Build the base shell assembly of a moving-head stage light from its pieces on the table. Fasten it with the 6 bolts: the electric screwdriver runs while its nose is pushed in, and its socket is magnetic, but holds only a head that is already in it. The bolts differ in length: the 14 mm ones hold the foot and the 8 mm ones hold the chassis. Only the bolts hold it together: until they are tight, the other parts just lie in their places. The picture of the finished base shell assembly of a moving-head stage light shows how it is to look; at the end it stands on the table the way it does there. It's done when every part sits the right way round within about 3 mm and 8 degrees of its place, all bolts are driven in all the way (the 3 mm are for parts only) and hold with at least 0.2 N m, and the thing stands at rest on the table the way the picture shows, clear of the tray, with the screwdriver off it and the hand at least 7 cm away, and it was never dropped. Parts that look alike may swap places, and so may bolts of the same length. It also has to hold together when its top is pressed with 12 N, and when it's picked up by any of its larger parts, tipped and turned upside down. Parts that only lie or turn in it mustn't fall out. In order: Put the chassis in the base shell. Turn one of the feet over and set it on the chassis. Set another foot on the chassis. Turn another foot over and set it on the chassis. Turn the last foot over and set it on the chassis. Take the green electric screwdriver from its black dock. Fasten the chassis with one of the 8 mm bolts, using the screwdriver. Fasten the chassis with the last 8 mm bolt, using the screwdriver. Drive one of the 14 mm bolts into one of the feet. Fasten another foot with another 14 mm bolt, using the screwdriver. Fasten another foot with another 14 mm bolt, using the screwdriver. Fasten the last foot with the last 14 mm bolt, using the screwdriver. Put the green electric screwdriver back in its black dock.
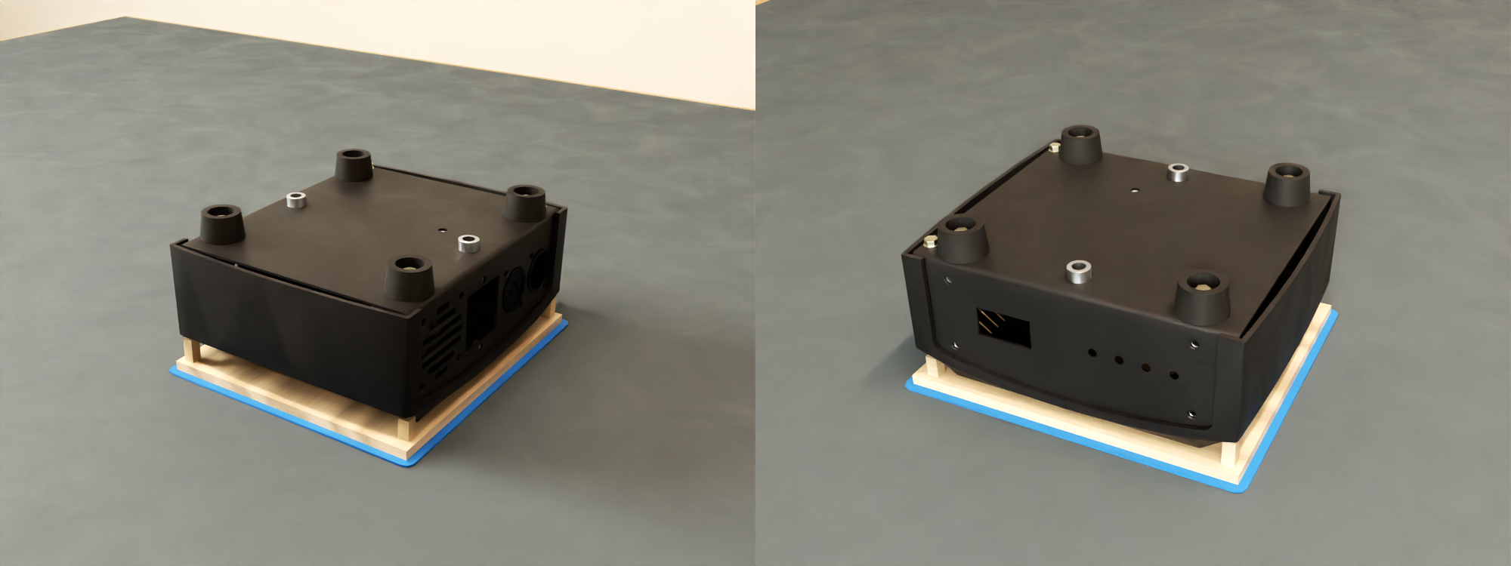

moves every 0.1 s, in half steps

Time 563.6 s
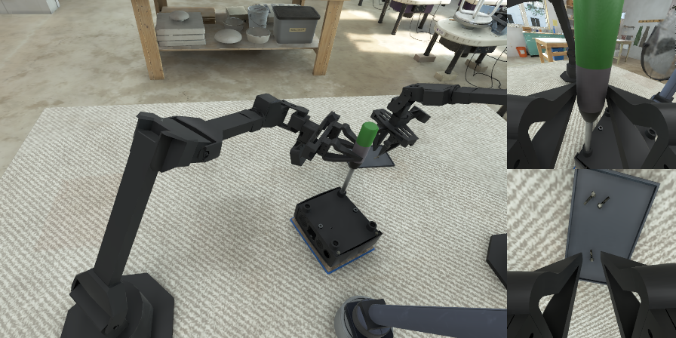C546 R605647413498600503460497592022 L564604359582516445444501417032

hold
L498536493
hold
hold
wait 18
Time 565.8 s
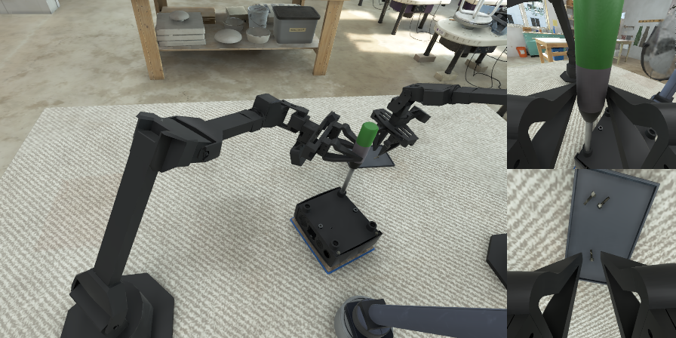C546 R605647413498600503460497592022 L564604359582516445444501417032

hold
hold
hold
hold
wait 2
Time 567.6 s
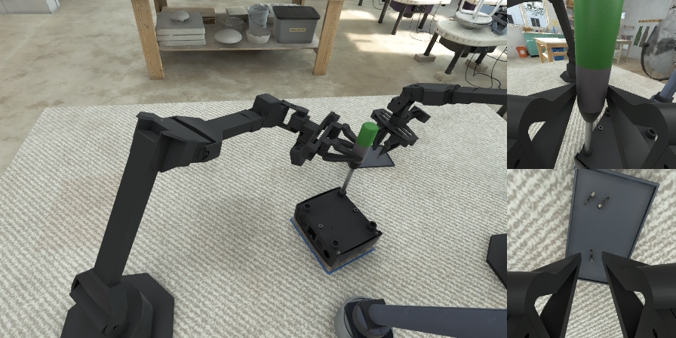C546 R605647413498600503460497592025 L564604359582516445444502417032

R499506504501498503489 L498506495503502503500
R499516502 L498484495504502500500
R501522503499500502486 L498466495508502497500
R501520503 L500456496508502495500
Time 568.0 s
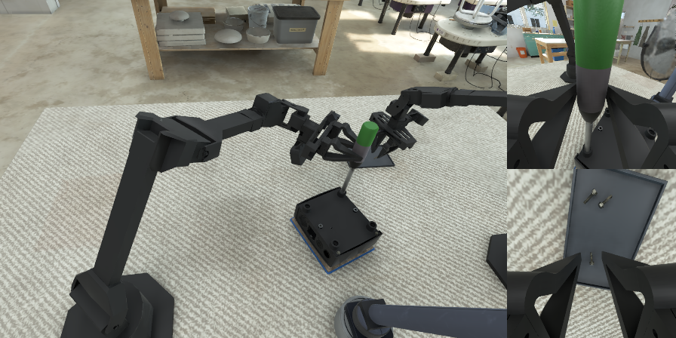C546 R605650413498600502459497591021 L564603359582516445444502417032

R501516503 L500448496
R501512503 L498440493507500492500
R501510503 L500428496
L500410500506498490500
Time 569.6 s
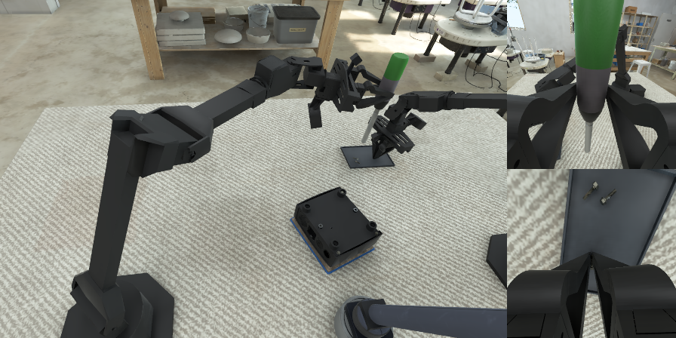C546 R605653413498600502459497591002 L576576379598517493492504400032

hold
hold
hold
hold
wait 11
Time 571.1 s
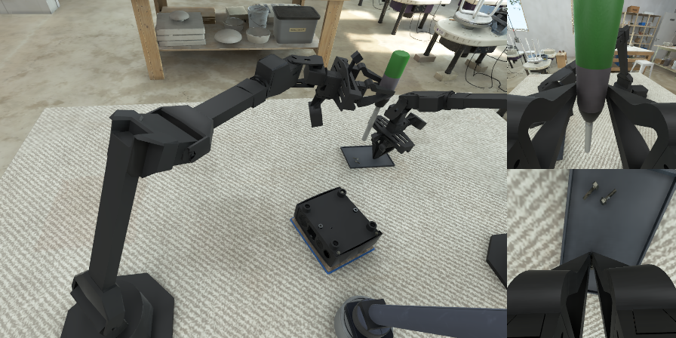C546 R605653413498600502459497591002 L576575380598517494493504400032

R500492504502500501500
R496472509505500504500 L491428486
R493452512507502505500 L491432486508500490500
R490438509505508508500 L492438486
R486428508501518509500 L492444486505500491500
R478436500494532510500 L492446486
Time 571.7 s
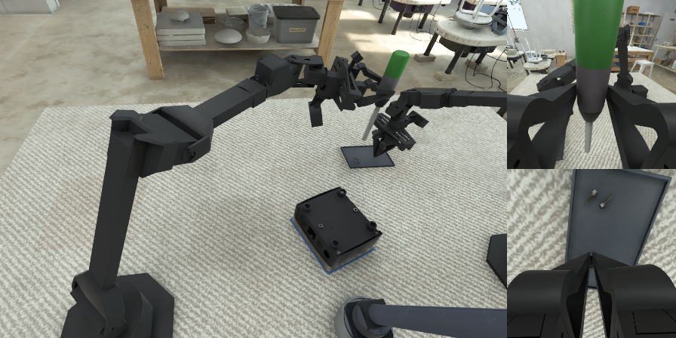C546 R604651412497600501462499593002 L576575380598517494493505400032

R473450492485546511500 L492448486
R464456482477558515500 L494450487
R458458475473564515500
R453460471466566515500 L494448487
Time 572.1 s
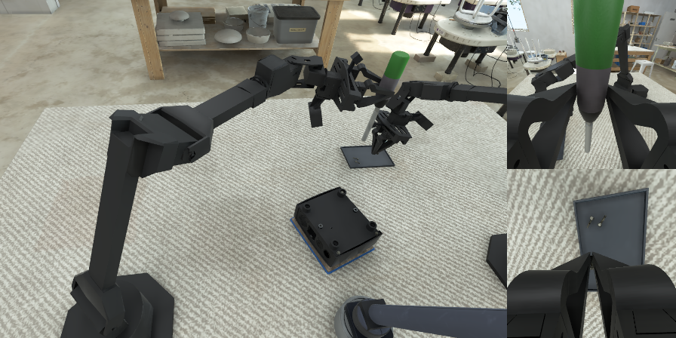C546 R600646409491599490491509599002 L576575380598517494493505400032

R453462471463566511500
R454464469461564511500
R455464467458564507500
R455464466455562504500
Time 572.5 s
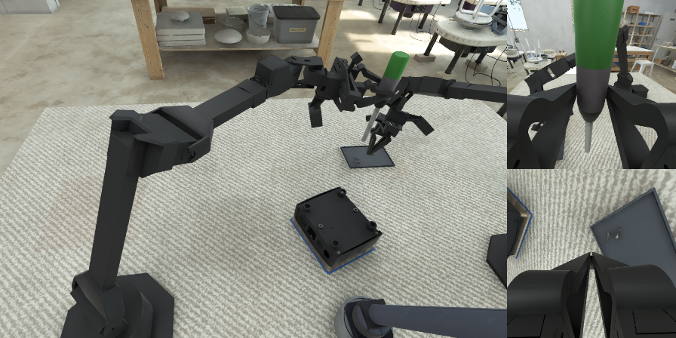C546 R593641402479594472532534588002 L576576380598517494493505400032

R455466466452558501500
R458466464451556500500
R458466464449554497500
R460464465446552494500
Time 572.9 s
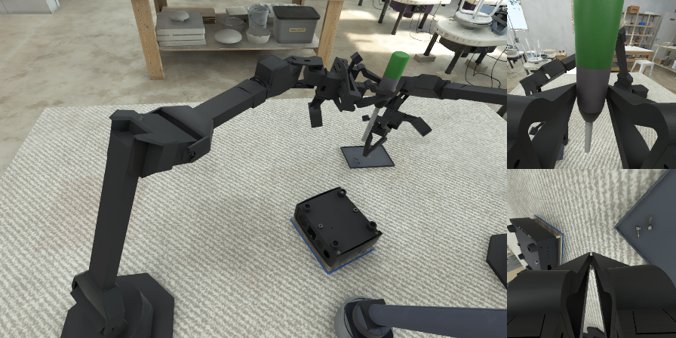C546 R586638395469584455559554560002 L576576380598517494493505400032

R462462466445548493500
R463458468443546491500
R464454471444542489500
R465450474444540489500
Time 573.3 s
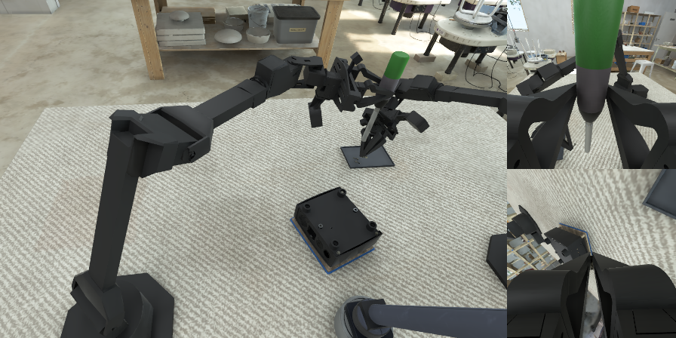C546 R581634389461569439575562522002 L576576380598517494493505400032

R466448476443536486500
R470448478441534486500
R473448481440530483500
R476450484438528482500
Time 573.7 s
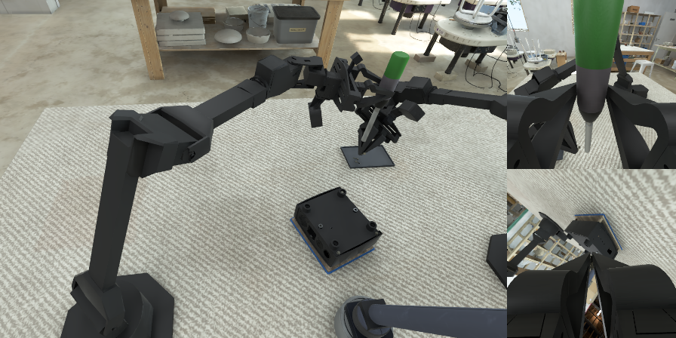C546 R577628384455550426583553486002 L576576379598517494493505400032

R479454488438524482500
R482456491437520480500
R486458492437518480500
R489458496436514477500
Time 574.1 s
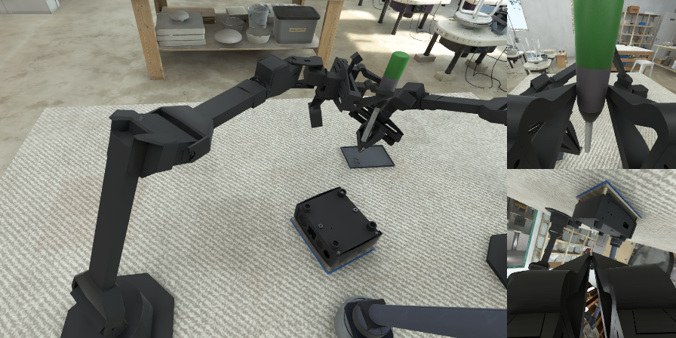C546 R574623382451528417586530459002 L576576379598517494493505400032

R490460498436512477500
R491464496438508478500
R488464491449504482500
R488456487465502491500
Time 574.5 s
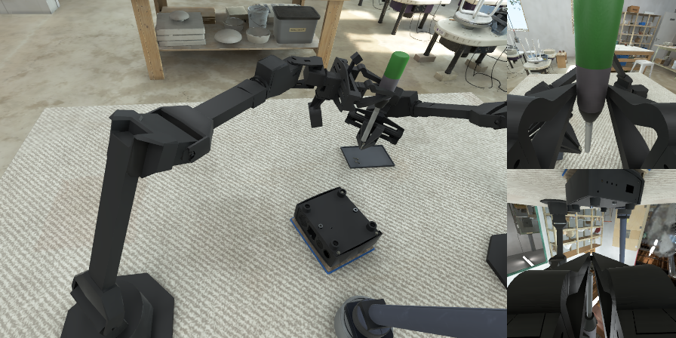C546 R573619381450507414586501450002 L576576379598517494493505400032

R486452482
R486458480
R489462483
R494464489
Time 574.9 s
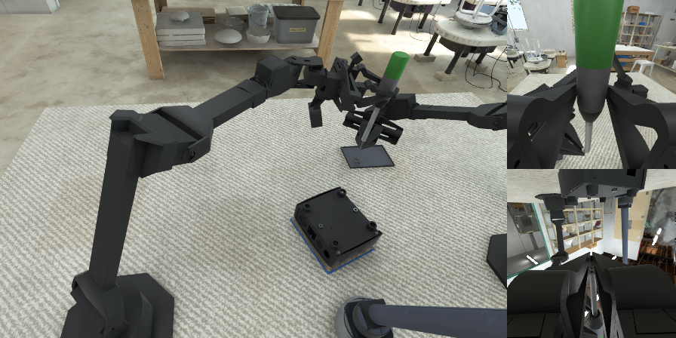C546 R571618378450502413587495450002 L576576379598517494493505400032

hold
R497464497506502507500
hold
hold
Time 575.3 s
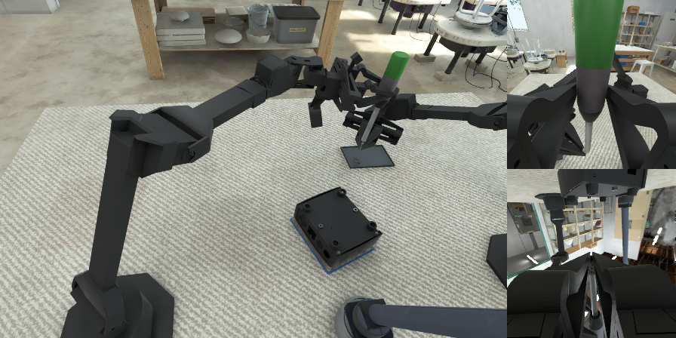C546 R571618378450502414586495450002 L576576379598517494493505400032

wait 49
R497464497504500506500
R498460495
R497458492
R495454490503500508500
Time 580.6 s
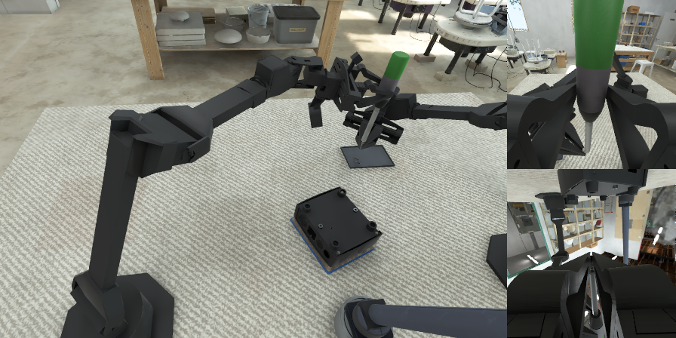C546 R571617378450501414586495450002 L576576379598517494493505400032

R494452489
R494452489
R495452492
R497454492
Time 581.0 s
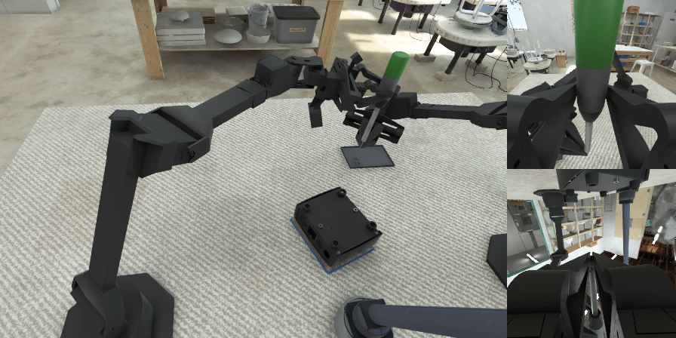C546 R570615377450500414586495450002 L576576379598517494493505400032

R496456494
R497458492505502508500
hold
R497460492
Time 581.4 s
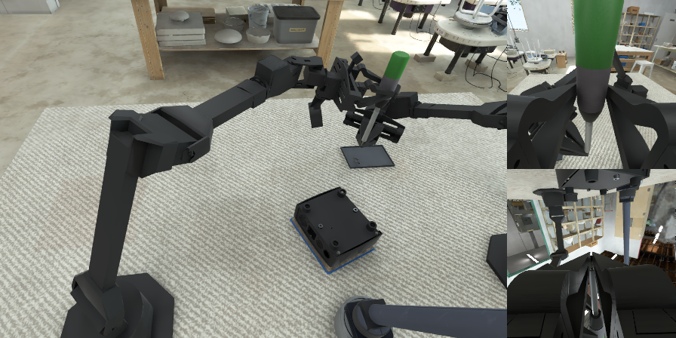C546 R570614376449500414586495449002 L576575379598517494493504400032

R497460492
hold
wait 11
R497458497508500507500
R498454499512500509500
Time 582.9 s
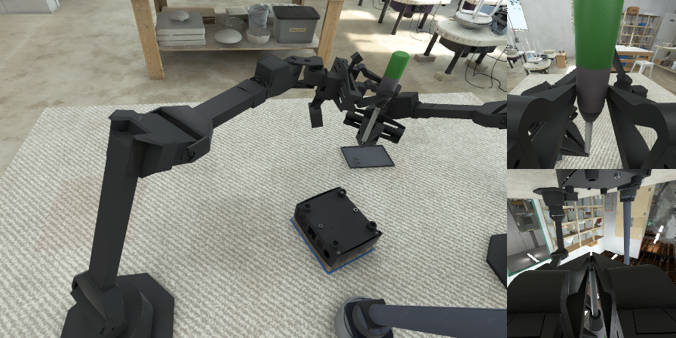C546 R570614376449500414586495449002 L576575379598517494493504400032

R499452502517500505500
R500452506523500501500
R501452509529502498500
R501452509531502497500
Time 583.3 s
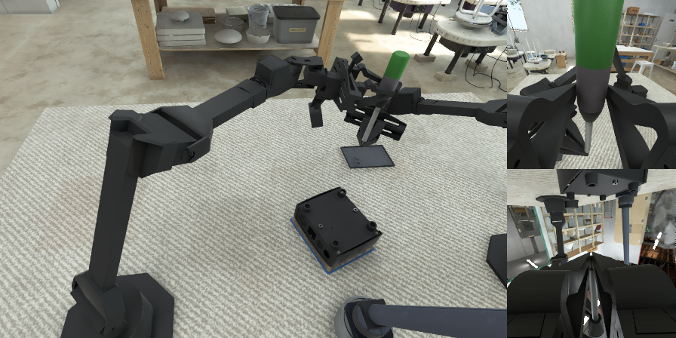C546 R570614376450509414586495449002 L576575379598516494493504400032

R500452506534502496500
R498452506534502496500
R499452504531502497500
R497452501526500499500
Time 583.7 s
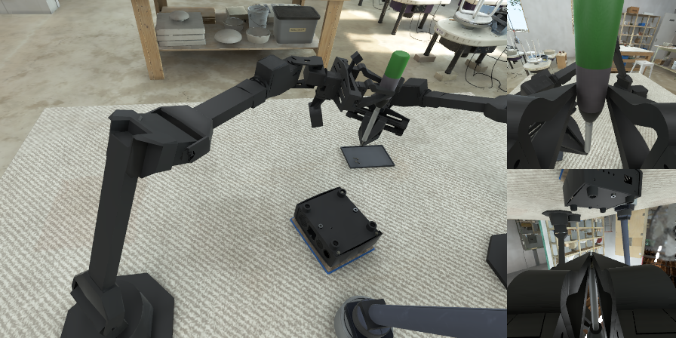C546 R571614378451523416585495448002 L576575379598516494493505400032

R496448499520500504500 L495454490505500493500
R494444498514500508500 L495460492504500495500
R493432495512500513500 L497476492503500497500
R494418493508500518500 L498494495504500501500
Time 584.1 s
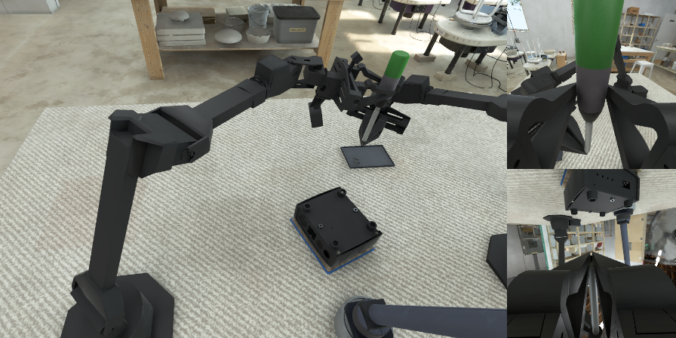C546 R571613378451527417586496448002 L576575379598516494493504400032

R494418493 L498496495
R494424493509500516500 L498488495
R495446496506500513500 L497476492505500498500
R496470499503500508500 L495460490507500494500
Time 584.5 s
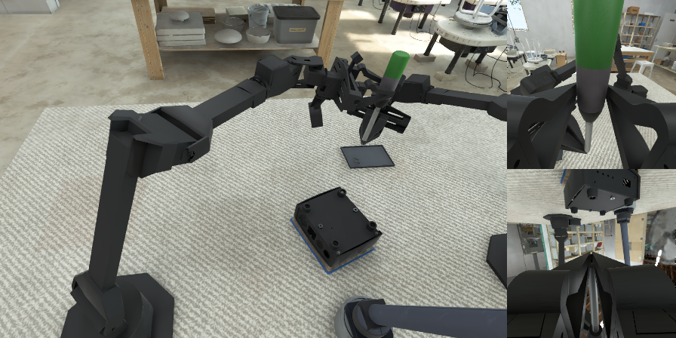C546 R571613378451527417585496448002 L576575379598517494493504400032

R496484499502500505500 L495454490
R496492499503500503500 L495456490
R496494499
R497494497501500503500
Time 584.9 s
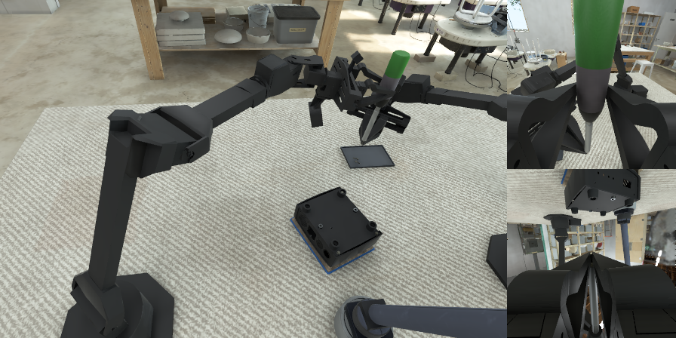C546 R570613378451527417585496448002 L576575379598517494493505400032

hold
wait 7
R498492499501500503514
R498494499501500503512
R498496499
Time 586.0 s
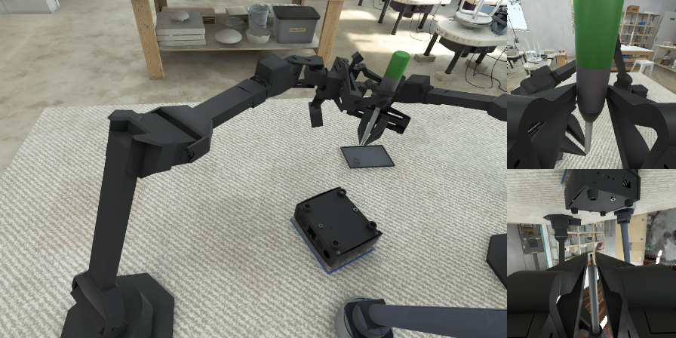C546 R570613378451527417585496448013 L576575379598517494493505400032

hold
R499494502
R503490510
R510490519502500501506
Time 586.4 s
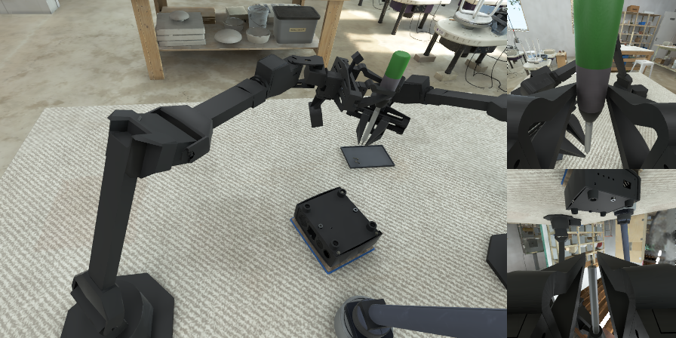C546 R570614378451527417585496448014 L576575379598517494493505400032

R516490530
R520492536503500503504
R517492534
R511492526
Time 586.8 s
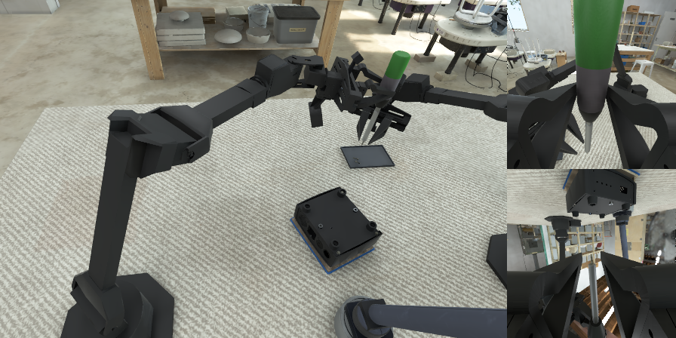C546 R573614382451527417585496448022 L576575379598517494493505400032

R505490515503500503500
hold
R500488504
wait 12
R502490507507496503500 L494450483505504491500
R503496510513492505500 L492446471505508491500
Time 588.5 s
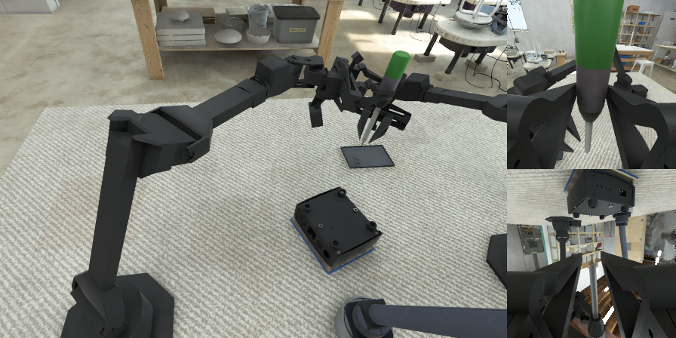C546 R574615383451527417585496448022 L576575379598517494493505400032

R506504517523484507500 L491450451505516491500
R508514524534476507500 L491460434505522491500
R512522530545466507500 L496482417503530493500
R514528536554460506500 L502504406500538496500
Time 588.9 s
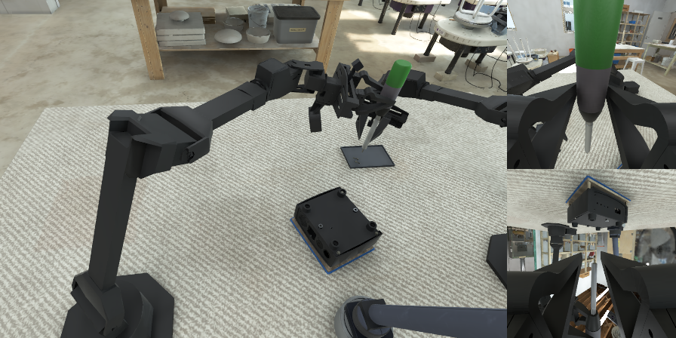C546 R575618387460539417591505458022 L575578373597518484483505402032

R515532538558458505500 L504510396498544495500
R516534543560458506500 L503510394498544495500
R515524544562458507500 L502518396497544497500
R514508546565458508500 L501516397497544497500
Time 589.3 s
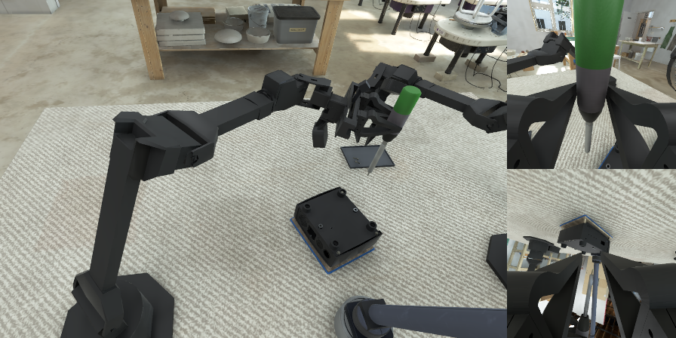C546 R578625393477563426597517484022 L576583357591518462461504408032

R515506544565458508500 L501510397500544496500
R514514542564458506500 L502504400500544494500
R514514542566458506500 L501508408500540496500
R514508540565456508500 L499516420499536497500
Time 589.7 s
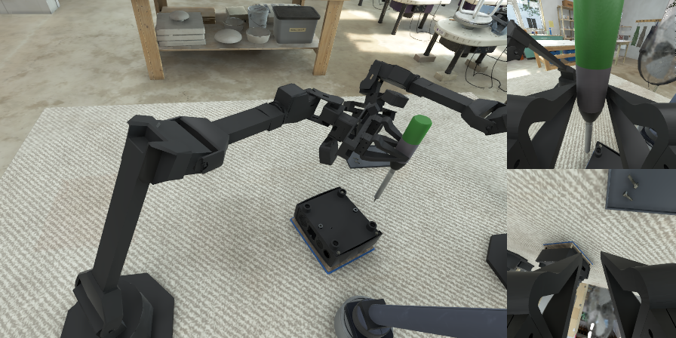C546 R581633400491584446597520515022 L576588342579517441440503420032

R514506540565456508500 L500516440499528497500
R514506542565456508500 L499514459500518496500
R513506544565458508500 L501506477
R511506543565456510500 L500498489
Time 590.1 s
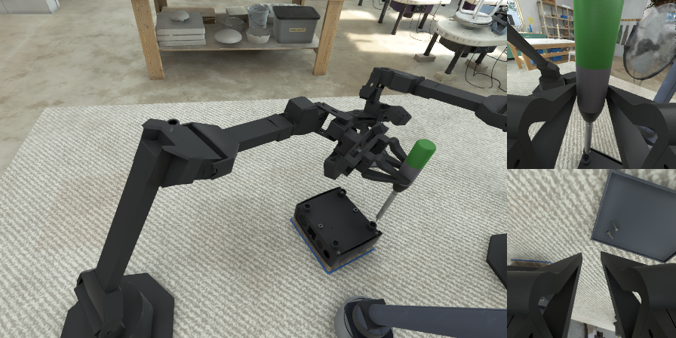C546 R584640406499597475589512544022 L576594334571517432431502428032

R508504540561458509500 L500492496
R506502534557460509500
R502494527548468508500
R498486521538476508500
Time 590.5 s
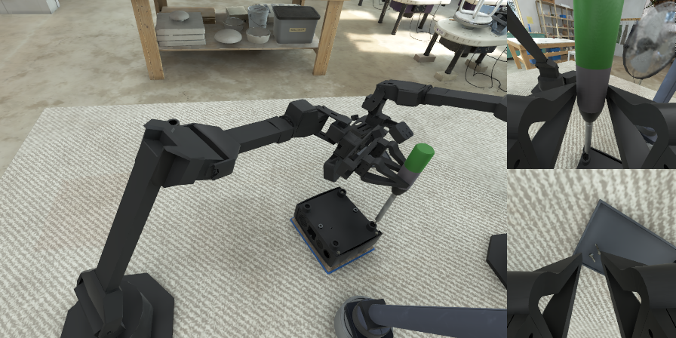C546 R587646411500600503576498565022 L576595334571517432430502428032

R496476516525486508500
R496470511517492507500
hold
hold
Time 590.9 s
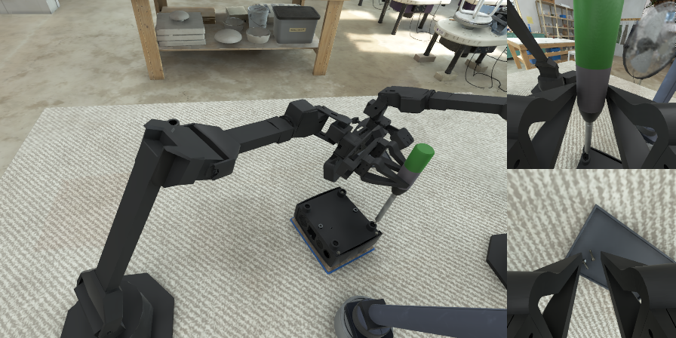C546 R587648412499599511572493569022 L576595334571517432430502428032

hold
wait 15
L501480498
hold
hold
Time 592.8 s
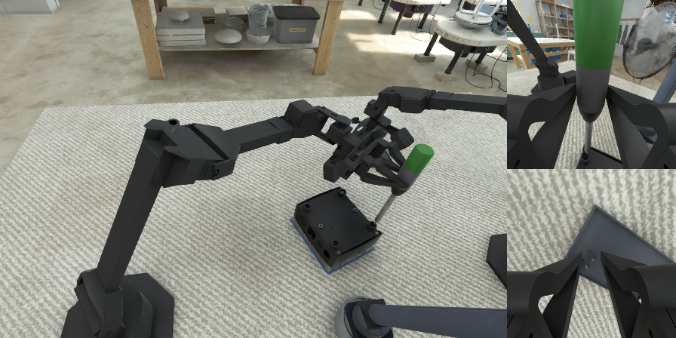C546 R587648412499599511572493569022 L576596334571517432430502428032

L499482497
L498484499
L497490501
L497494503
L497498503
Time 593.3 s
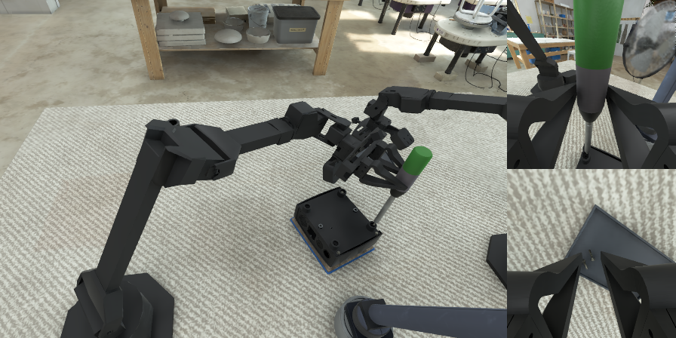C546 R587648412499599511572493569022 L576597334571518431430502429032

L496496505
L496494505498500495500
hold
L501482503498500493500
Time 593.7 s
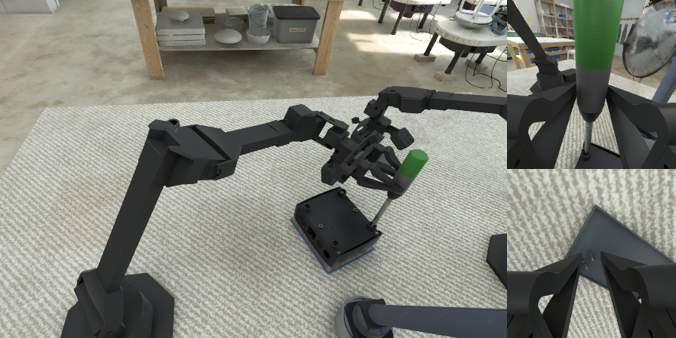C546 R587648412499599511572493569022 L576599334570517431430502429032

L506474502501500492500
L505472504
L502470505
L497460503504500491500
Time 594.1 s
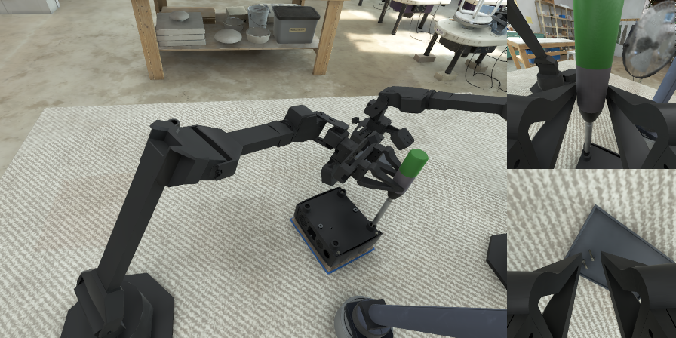C546 R587648412499599511572493569022 L576599335570517431430502429032

L492450499506500490500
L491448495
L495450492
L500460494504500491500
L505472498503498493500
L506476502
L504476506502498494500
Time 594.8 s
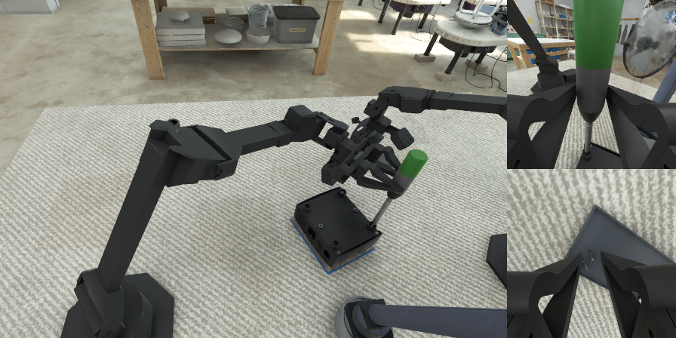C546 R587648412499599511572493569022 L576599335571517431430502429032

L499470504
L494464500503500493500
L494462498
hold
L494462498
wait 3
L494460498
L496448499505500491500
L496438499506500490500
L502448501504500491500
L506460502501500492500
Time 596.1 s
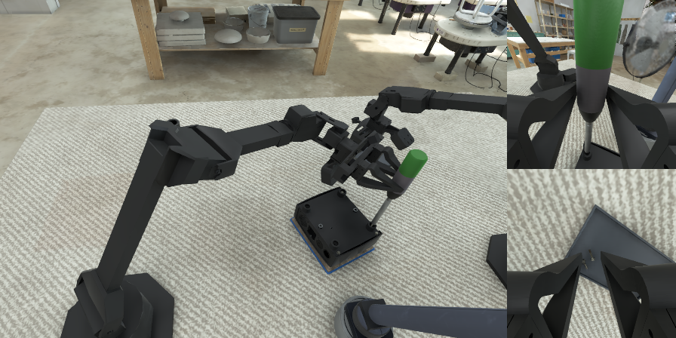C546 R587648412499599511572493569022 L576599335570517431430502429032

R490464505 L504474500
L503482499500500494500
L497474497
L493460497503500493500
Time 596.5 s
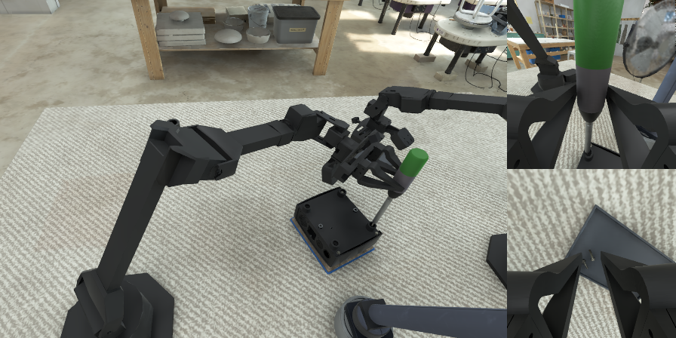C546 R587648412499599511572493569022 L576599335570517431430502429032

L491452495504500491500
L493448491
L495454492
L500464494501500492500
